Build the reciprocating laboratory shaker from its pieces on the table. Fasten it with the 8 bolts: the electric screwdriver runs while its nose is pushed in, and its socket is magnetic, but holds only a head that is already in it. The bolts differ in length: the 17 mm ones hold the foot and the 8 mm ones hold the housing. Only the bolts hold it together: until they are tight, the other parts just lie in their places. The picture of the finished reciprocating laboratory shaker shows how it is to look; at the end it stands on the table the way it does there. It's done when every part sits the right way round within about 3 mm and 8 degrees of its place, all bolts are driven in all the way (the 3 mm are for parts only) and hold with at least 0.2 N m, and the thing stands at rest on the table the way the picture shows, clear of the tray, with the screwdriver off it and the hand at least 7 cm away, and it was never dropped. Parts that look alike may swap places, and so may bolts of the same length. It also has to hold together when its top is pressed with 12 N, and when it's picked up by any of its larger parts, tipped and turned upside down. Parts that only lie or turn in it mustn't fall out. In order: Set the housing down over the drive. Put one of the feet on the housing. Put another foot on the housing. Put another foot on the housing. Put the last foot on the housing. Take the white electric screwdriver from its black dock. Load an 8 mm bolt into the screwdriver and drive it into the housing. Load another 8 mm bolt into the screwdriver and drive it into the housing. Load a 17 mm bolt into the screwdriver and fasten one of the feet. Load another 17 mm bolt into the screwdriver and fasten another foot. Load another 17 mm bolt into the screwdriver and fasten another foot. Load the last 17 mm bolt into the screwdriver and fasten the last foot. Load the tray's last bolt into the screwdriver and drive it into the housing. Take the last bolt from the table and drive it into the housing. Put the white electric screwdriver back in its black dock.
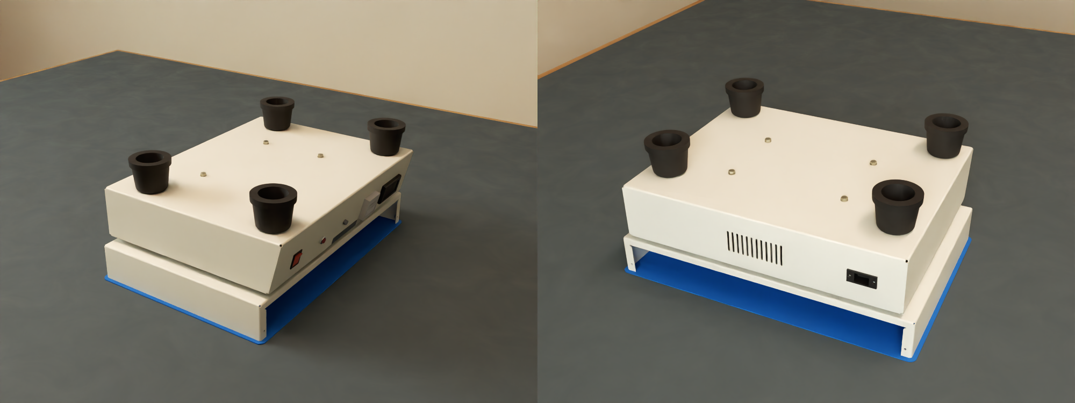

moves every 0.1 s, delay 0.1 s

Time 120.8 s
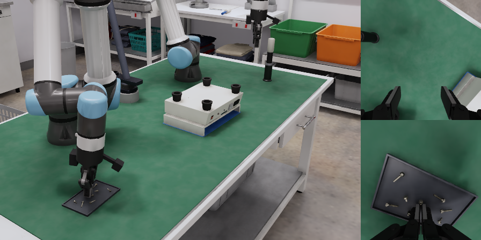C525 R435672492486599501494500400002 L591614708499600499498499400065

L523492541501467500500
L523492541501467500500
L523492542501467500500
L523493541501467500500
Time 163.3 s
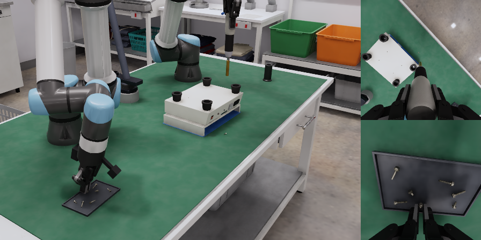C525 R432671497475596511462501408006 L545569591500600499519499402034

R508500495
R505501496
R503502498500500500514
R501502499500500500504
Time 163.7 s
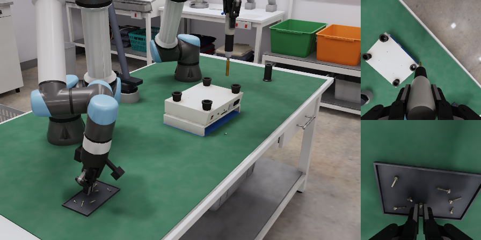C525 R435671495475596511462501408006 L544569591500600499519499402034

hold
hold
hold
hold
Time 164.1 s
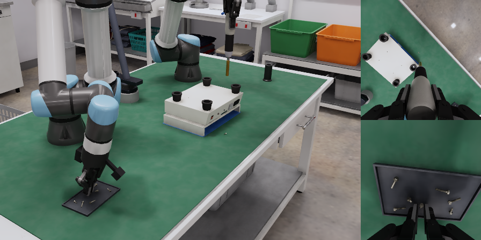C525 R435672495475596511462501407010 L545569591500600499519499402034

hold
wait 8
R500500501
R500498501
R499496501
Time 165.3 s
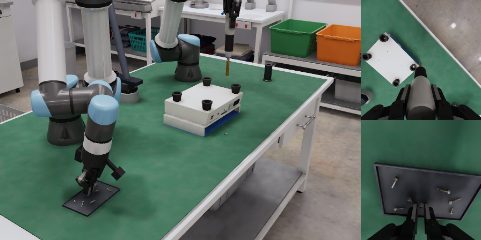C525 R435671495475596511462501408010 L545569591500600499519499402034

R499493500499500499500
R497494500498501497500
R495497500497501495500
R495501501498500496500
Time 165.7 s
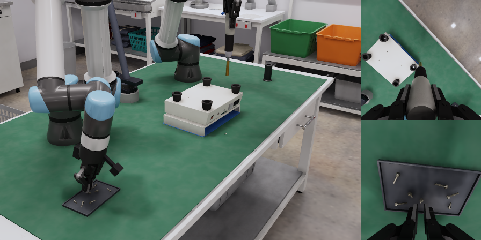C525 R434669495478597509461500408010 L545569591500600499519499402034

R497504501499500498500
R498505500
R500506500
R500505500
